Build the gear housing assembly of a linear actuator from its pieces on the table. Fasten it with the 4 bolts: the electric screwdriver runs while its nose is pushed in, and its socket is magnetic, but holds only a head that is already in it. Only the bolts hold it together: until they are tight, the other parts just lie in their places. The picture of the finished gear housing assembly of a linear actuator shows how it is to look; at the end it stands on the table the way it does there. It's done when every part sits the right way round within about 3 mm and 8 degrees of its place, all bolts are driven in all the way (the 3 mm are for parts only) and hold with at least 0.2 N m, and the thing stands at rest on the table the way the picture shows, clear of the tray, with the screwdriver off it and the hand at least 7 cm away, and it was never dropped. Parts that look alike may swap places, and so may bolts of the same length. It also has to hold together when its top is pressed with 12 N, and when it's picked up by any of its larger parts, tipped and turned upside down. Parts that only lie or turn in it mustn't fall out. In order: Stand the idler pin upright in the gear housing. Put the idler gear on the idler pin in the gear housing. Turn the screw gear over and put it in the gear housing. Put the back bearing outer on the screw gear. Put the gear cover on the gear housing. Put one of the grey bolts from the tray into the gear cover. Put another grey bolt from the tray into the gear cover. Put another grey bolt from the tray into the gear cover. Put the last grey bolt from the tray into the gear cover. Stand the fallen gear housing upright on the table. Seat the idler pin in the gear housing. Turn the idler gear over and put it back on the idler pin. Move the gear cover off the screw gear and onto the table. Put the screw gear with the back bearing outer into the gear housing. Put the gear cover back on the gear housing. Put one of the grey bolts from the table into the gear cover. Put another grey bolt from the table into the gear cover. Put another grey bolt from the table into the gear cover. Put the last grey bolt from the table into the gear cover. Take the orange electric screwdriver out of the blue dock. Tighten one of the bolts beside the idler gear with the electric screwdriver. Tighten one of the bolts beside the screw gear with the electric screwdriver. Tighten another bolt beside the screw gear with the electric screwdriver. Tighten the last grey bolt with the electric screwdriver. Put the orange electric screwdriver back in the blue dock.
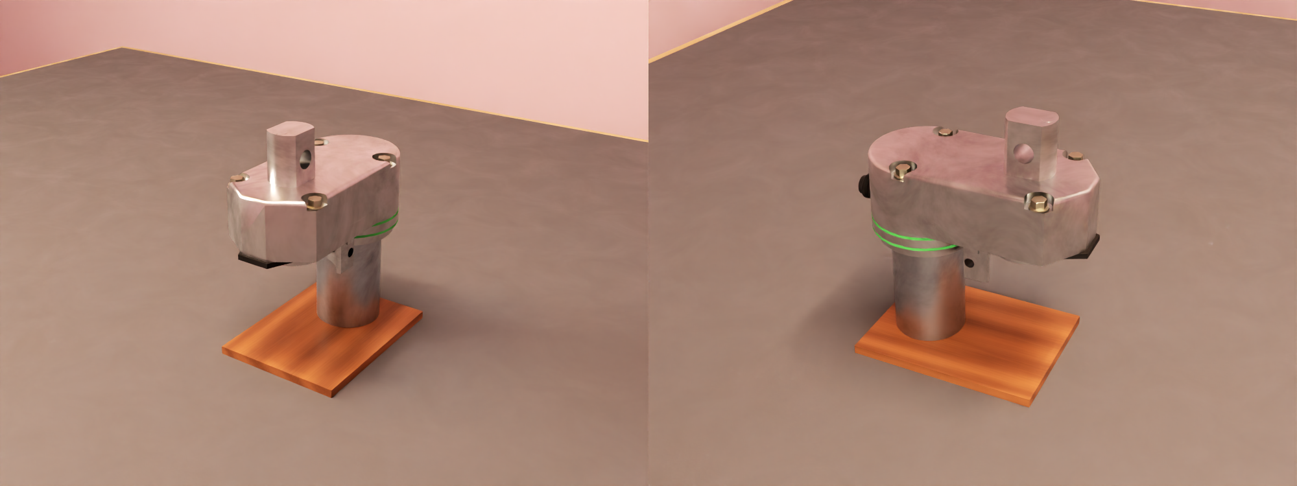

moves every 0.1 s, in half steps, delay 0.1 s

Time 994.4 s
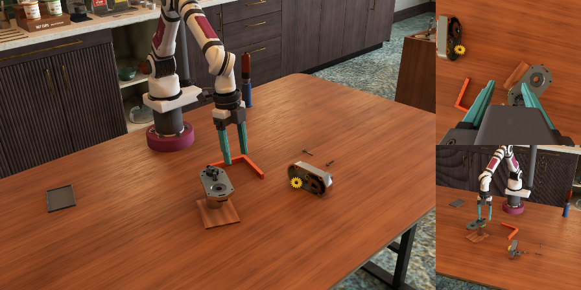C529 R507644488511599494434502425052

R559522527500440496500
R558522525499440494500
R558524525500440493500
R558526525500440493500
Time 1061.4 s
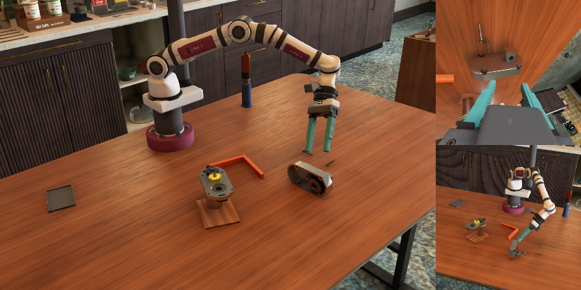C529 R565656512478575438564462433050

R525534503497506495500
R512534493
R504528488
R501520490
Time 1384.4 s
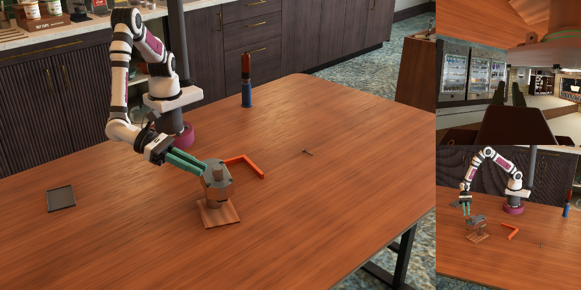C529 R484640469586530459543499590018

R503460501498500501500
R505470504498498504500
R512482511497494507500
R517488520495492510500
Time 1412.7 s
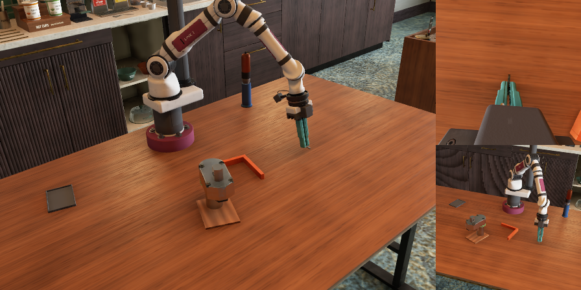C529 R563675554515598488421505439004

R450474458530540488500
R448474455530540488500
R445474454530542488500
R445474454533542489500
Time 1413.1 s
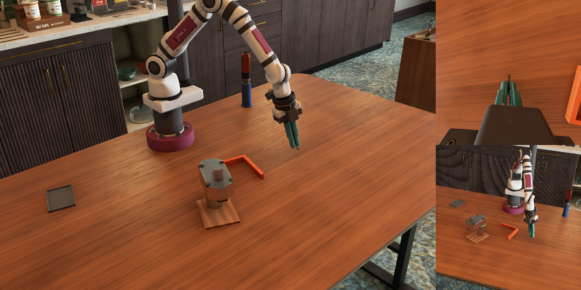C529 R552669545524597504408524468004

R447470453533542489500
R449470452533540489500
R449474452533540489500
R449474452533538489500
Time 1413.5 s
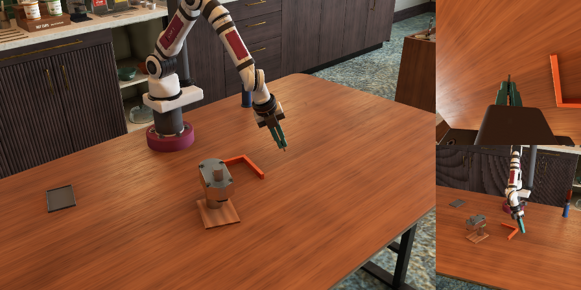C529 R541663535536592517407536503004

R447474453535538488500
R447472453535538488500
R447472453536538489500
R448472450536536489500
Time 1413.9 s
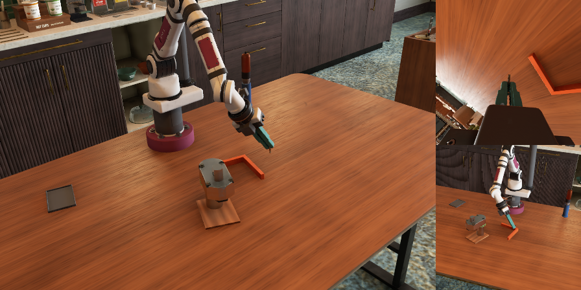C529 R529657524551581527417540538004

R448472447536536487500
R448470447538536486500
R447470449538534486500
R445472447538532486500
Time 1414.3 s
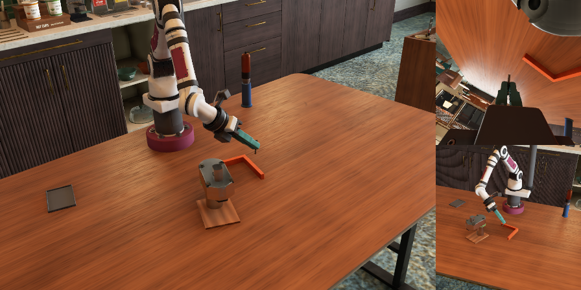C529 R520652515565570531432535565004

R444472445537532484500
R445472447537530484500
R448472447539530483500
R453474452534526483500
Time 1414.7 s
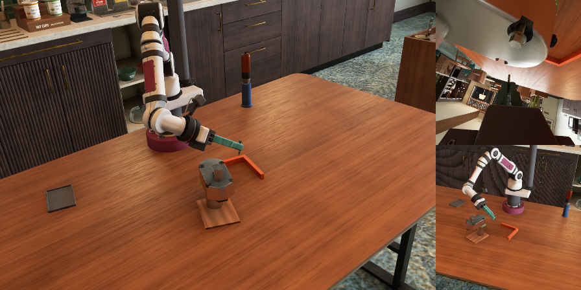C529 R506645502581551530456519588004

R460476459528520485500
R469482470523514488500
R479488478516512492500
R487500487511508495500
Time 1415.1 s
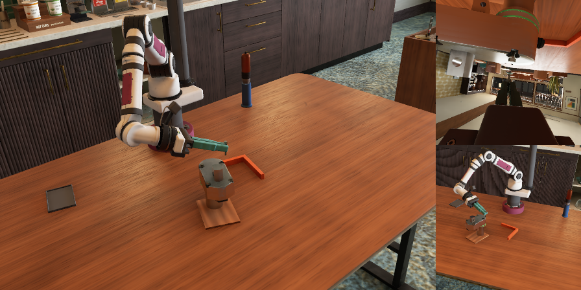C529 R498640494590535526471503596004

R491516494505504497500
R496524498
R499522498
R500514500
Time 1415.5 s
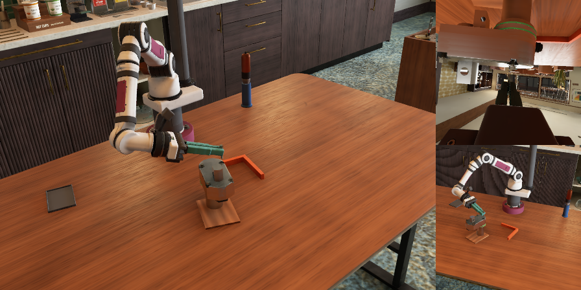C529 R495642492592531524475499597004

R500508500
hold
hold
hold
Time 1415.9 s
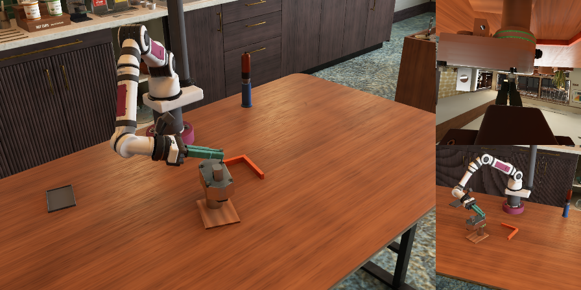C529 R495644492592531524475500597004

R500500500502500499500
hold
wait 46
R500502500
R500504500
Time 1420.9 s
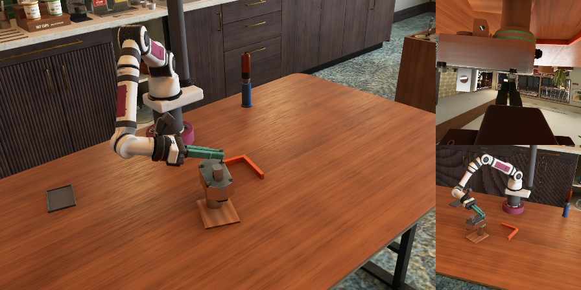C529 R495644492592531524475499597004

R500506500
R498506501
R498506501
R500506500
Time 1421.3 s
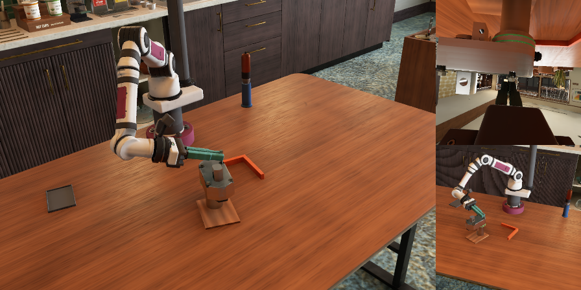C529 R495645492592531524475499597004

R500506500
R500504500
R500504500
hold
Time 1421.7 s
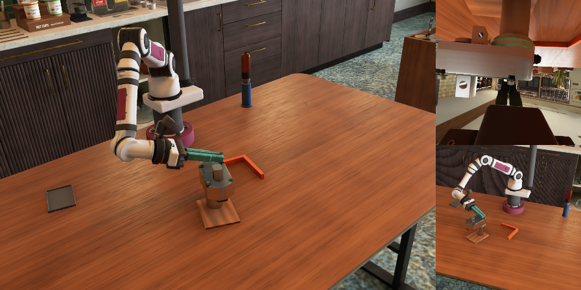C529 R495646492592531524475499597004

R500502500
R500504500
hold
R498504501
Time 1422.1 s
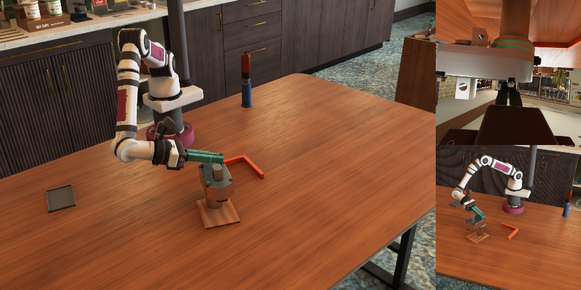C529 R495647492592531524475499597004

hold
R500502500
hold
hold
hold
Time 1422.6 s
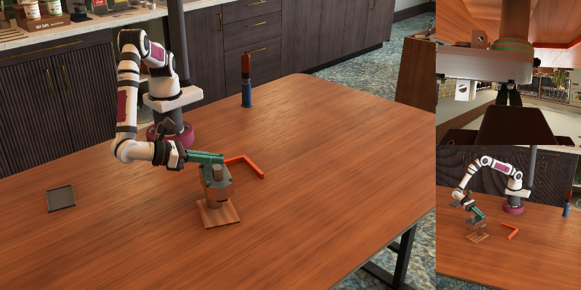C529 R495647492592531524475499597004

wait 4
R500500500500500500515
R500500500500500500510
hold
hold
R497496499
R492486498
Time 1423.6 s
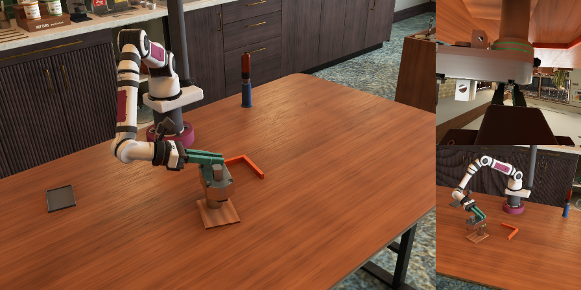C529 R495647492592531524475499597014

R488480496
R491478496
R493482497
R497490499
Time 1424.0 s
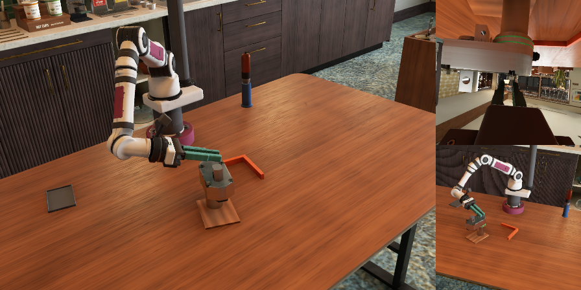C529 R493644491592531524475499597014

hold
R500500500
hold
hold
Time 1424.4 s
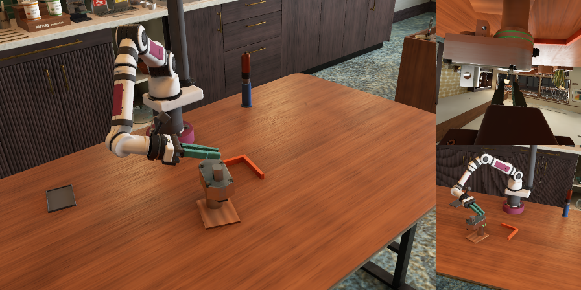C529 R493643491592531524475499597014

hold
hold
hold
hold
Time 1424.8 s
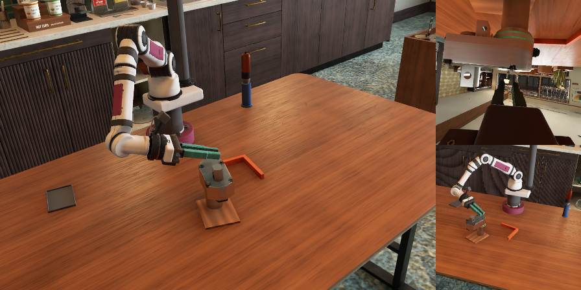C529 R493643491592531524475499597014

hold
hold
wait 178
R498490501
R498478501500500500540
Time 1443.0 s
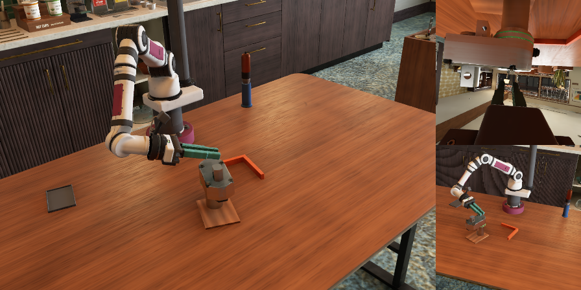C529 R493642491592531524475499597014

R500466500500500500540
R503458501500500500540
R506458506501498502539
R507464512502496503500
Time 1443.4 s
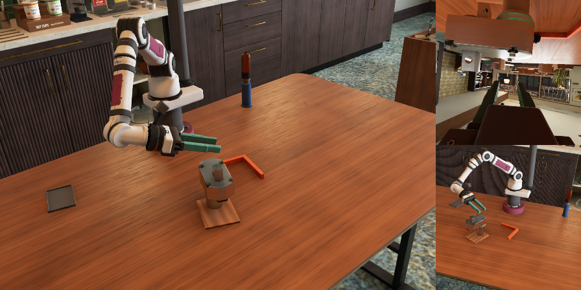C529 R493635491592531524475499597042

R513470520501492506500
R520476528504488510500
R531478542504482514500
R541476557506476520500
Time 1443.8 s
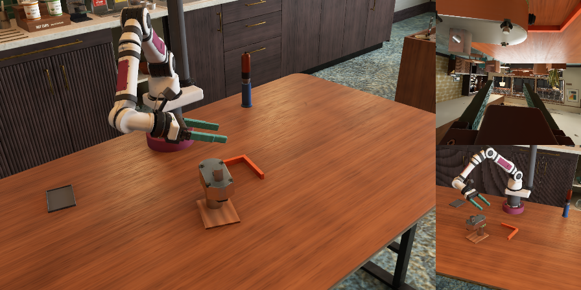C529 R496629496588536531469495595060

R546476573506472525500
R548476583504470526500
R546478589503468527500
R546480592502468529500
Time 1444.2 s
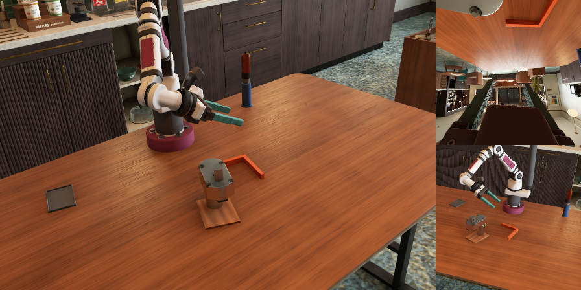C529 R506624512573549548453486587060

R544482593499468529500
R542486597496470528500
R538488599494470528500
R536488598494470528500
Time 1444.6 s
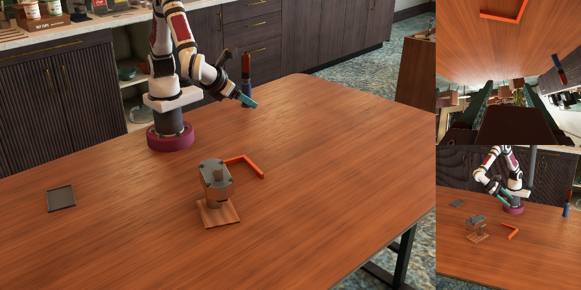C529 R515621529552562559441476577060

R534488599491472527500
R534488599488472526500
R529490600487472525500
R523490601486474523500
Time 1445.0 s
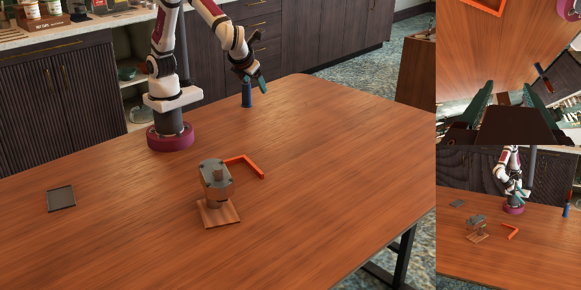C529 R522618549525574562432469566060

R522490602485474521500
R520492603482474521500
R519492602481474519500
R517492603479476516500
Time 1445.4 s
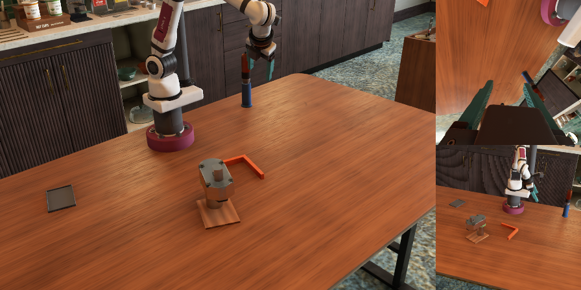C529 R527616573498585553425464555060

R513494603478476514500
R509496605477476512500
R505496606476476510500
R503498607475476509500
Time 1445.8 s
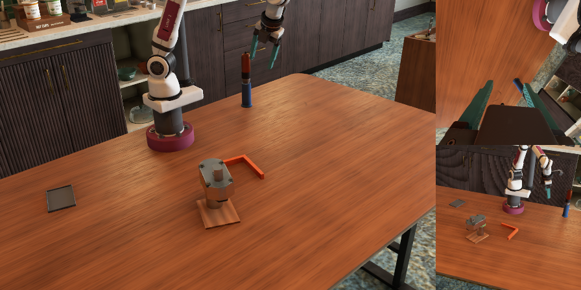C529 R530615594480592535420465548060

R502500605475476506500
R502500605474476504500
R498500605473476503500
R493502606474476500500
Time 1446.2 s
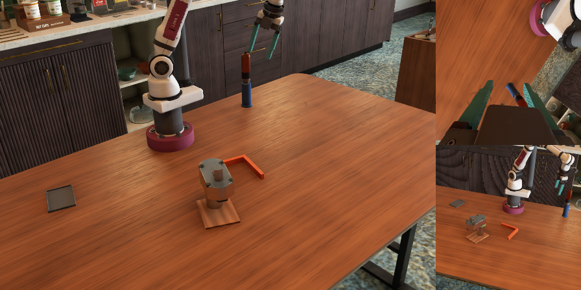C529 R530615616472595511413470540060

R489504603475476497500
R486504601475476494500
R483508601474476493500
R481512602475476490500
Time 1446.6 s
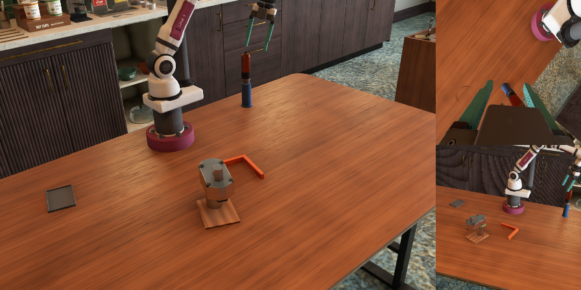C529 R528615637474596486407479529060

R478516601475476487500
R479518598479476485500
R481518587482478486500
R484518572484482486500
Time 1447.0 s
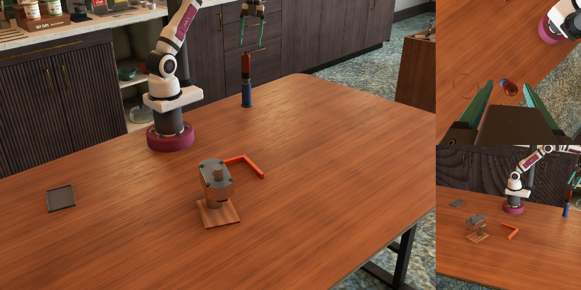C529 R524618658487593465401492515060

R485520552491488489500
R489520535496492493500
R496520519498494497500
R500522507
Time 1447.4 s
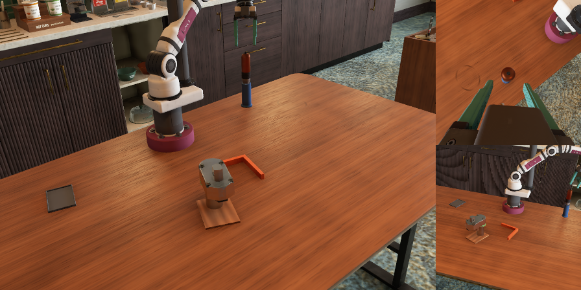C529 R521622667496591458400499507060

R500516500
R500506500
hold
hold
hold
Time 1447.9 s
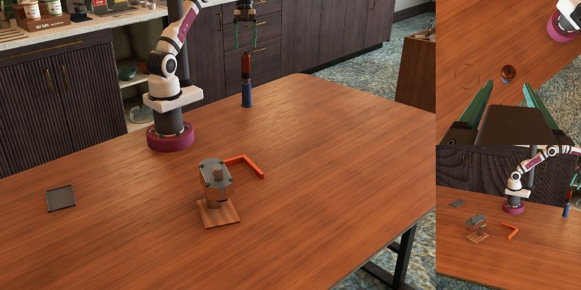C529 R521625667497591458400499506060

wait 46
R500510496
R501522490498498501500
R500540481498496501500
R499558472
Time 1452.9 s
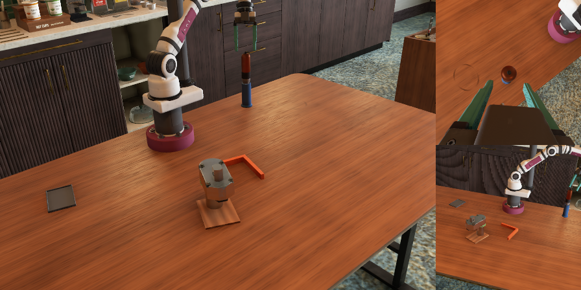C529 R521627666497591458400499506060

R500566469
R499564472
R500552477
R498540482
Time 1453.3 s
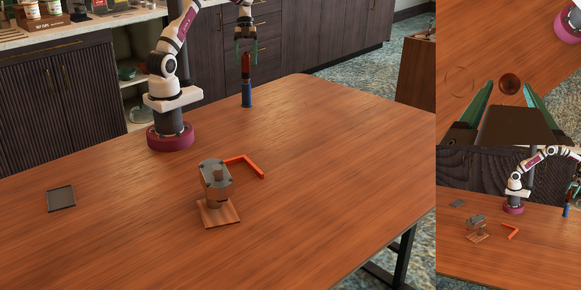C529 R521641660497590457400499505060

R500528488
R499518491
R499512494
R500508496
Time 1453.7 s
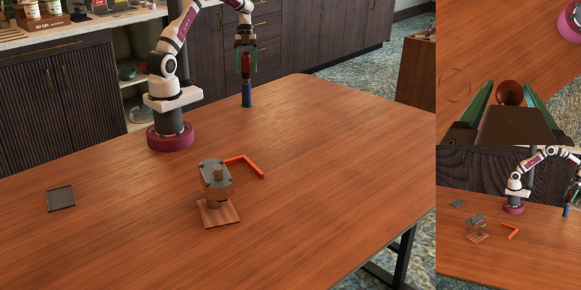C529 R521647657497590457400499505060

R501506497
R501504497
hold
hold
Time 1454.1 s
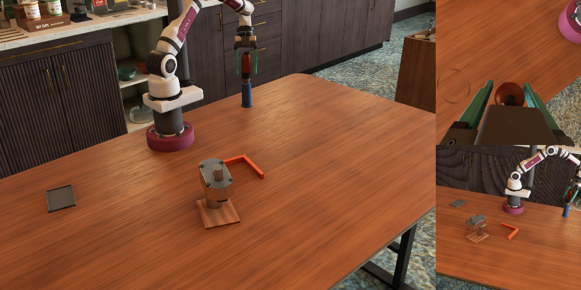C529 R521648657497590457400499505060

hold
R500500500500500500460
R500500500500500500460
R500500500500500500460
R500500500500500500460
R500500500500500500463
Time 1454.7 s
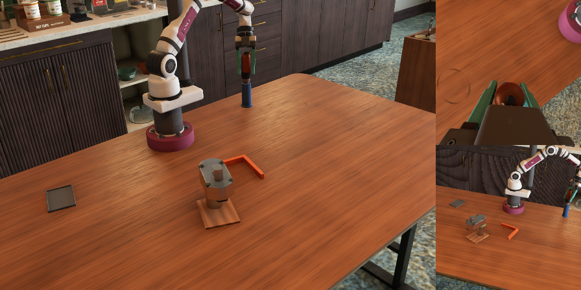C529 R521648657497590457400499505044

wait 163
R500498500
R500488500
R500470500
R500444500
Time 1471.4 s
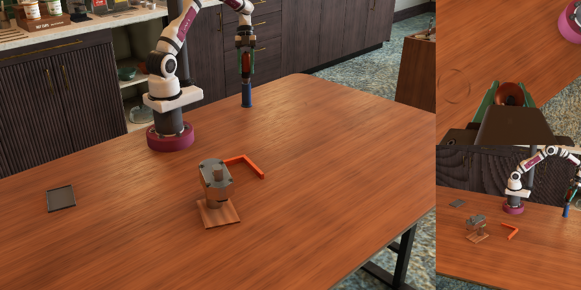C529 R521646657497590457400499505036

R500422500
R501408502
R502406499
R507418496
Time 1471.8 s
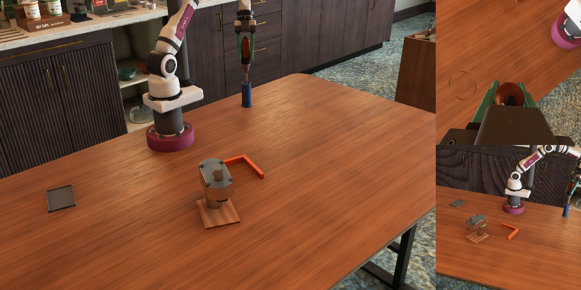C529 R521630657497591458400499504036

R512428490498504501500
R521440480500506500500
R527450471500506500500
R532460461500508500500
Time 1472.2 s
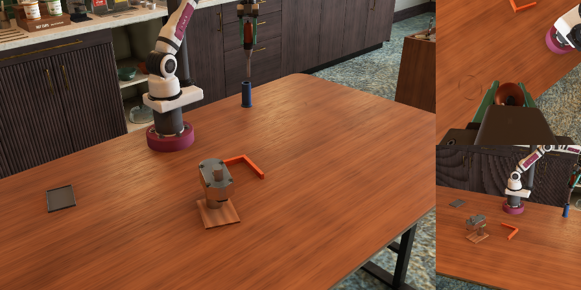C529 R523617655496591458400499506036

R537470453500510500500
R541482446500512500500
R544490439499512498500
R549494427499514498500
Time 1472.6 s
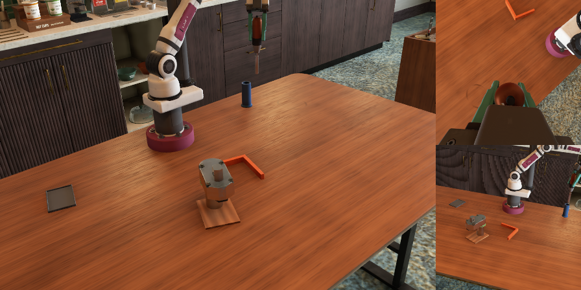C529 R532611644492591459401498515036

R550496414500516500500
R549496405502516499500
R545494403501516497500
R540494402499516498500
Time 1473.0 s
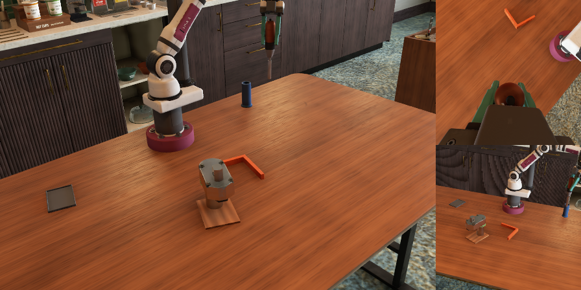C529 R541610628489591461403498524036

R533494399500516500500
R527494396500516500500
R523494394499516498500
R519492394497516499500
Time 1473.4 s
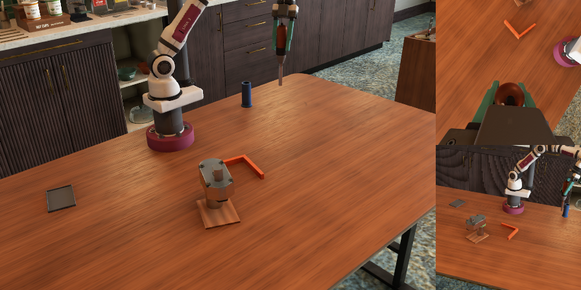C529 R548610604484592464407498537036

R513490393499516498500
R506494390499516498500
R500496387497516499500
R494496388497516499500
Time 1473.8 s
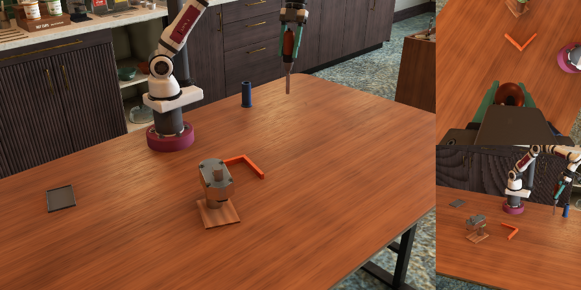C529 R551609584481592466412499547036

R488494390498516501500
R480494392498518501500
R474492394497518499500
R470492396497516499500
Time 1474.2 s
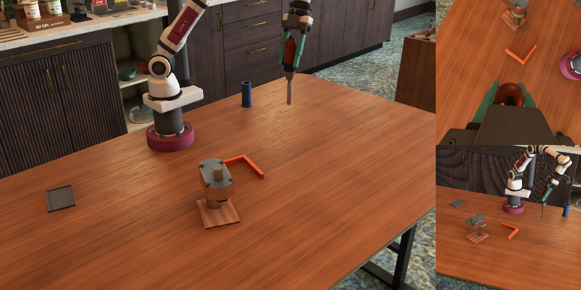C529 R548608561476592469418498558036

R465494399498516501500
R461496400498516501500
R454496401497516499500
R447496404497516499500
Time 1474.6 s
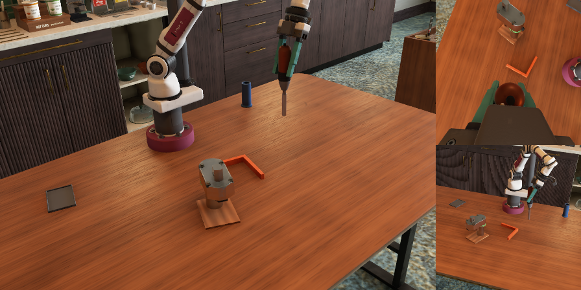C529 R539607537472592472427499568036

R442496407498516501500
R435496411498516501500
R432496415497516502500
R427494418497516502500
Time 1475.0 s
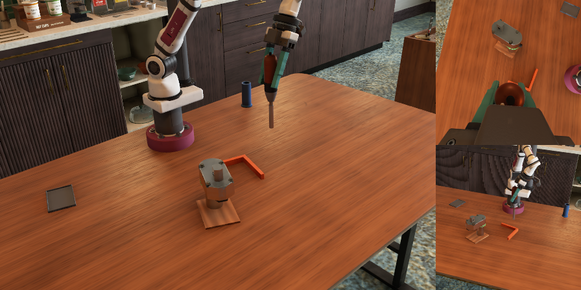C529 R527607518469592475435499576036

R424492420498516504500
R420494425499516503500
R419494431498516501500
R421494441497514502500
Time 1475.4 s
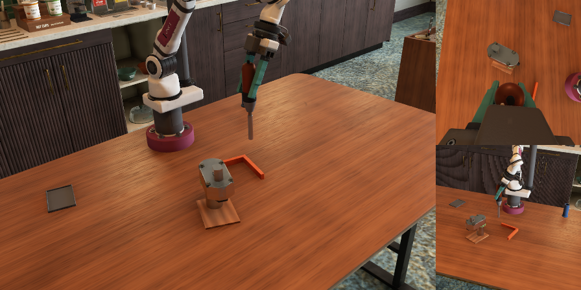C529 R510606502465591478445499583036

R427492451498512504500
R439494463499510503500
R452500473498508501500
R469510484498506501500
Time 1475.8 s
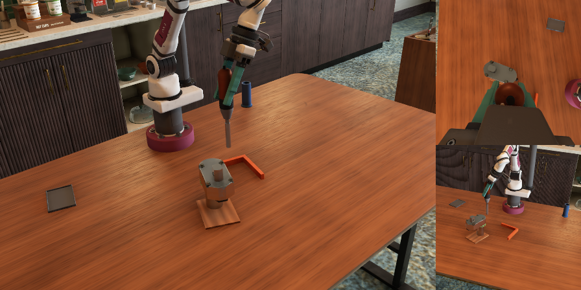C529 R496605493463591481452499588036

R483518492
R495520496
R499518498
R500510500
